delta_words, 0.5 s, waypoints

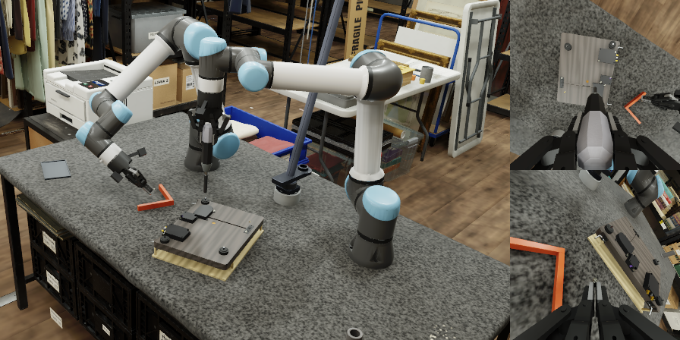R -290 936 1679, 78 60 -18, 29 -59 -75, 2. L -84 674 1567, 1 100 -3, -97 1 24, 32. Camera 1032, 4 44 90, 100 -9 0

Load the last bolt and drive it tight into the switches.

R right 100 up 10 near 60 tipaway 20 cw 14 tipright 19 close 2 L up 2 tipaway 0 close 10
